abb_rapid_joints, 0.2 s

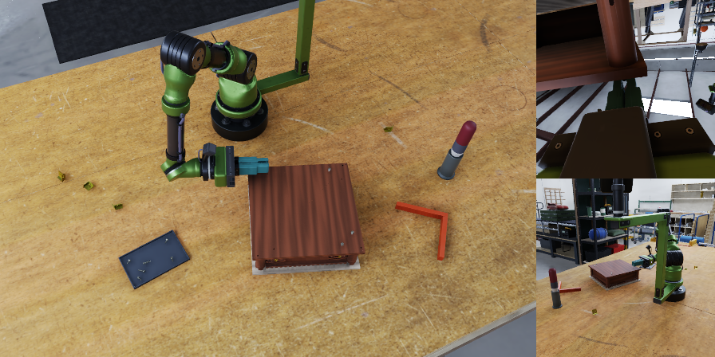R joints 48 42 -4 127 20 118 -33, 271 -42 123, 34 94 -4, -94 34 -3, 6. Camera 943 -341 1097, -53 24 -81, 41 91 1
MoveAbsJ [47.9,41.6,-3.8,127.0,20.2,117.9,-33.1], vmax, fine, tool0;
g_MoveTo 5.8;

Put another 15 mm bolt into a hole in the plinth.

MoveAbsJ [47.6,42.3,-3.9,127.0,20.9,117.3,-33.3], vmax, fine, tool0;
g_MoveTo 0.0;
